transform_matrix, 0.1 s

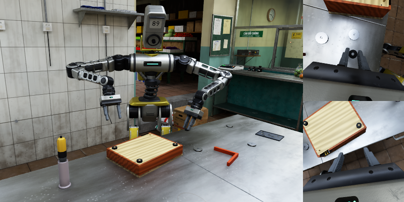R 441 -248 173, 47 18 -86, 35 -94 0, 61. L 389 181 84, 25 -44 -87, -87 -49 0, 26. Base. Camera 1701 -193 587, -96 12 -25, 11 99 2
right matrix: 0.811 0.348 0.470 0.441 0.299 -0.937 0.179 -0.248 0.503 -0.004 -0.864 0.173; gripper: 0.061
left matrix: 0.427 -0.871 0.245 0.389 -0.753 -0.492 -0.436 0.181 0.501 0.001 -0.866 0.084; gripper: 0.026
base: 0.000 0.000 0.000

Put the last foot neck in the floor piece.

left matrix: 0.400 -0.887 0.230 0.395 -0.768 -0.461 -0.445 0.133 0.501 0.001 -0.866 0.090; gripper: 0.000
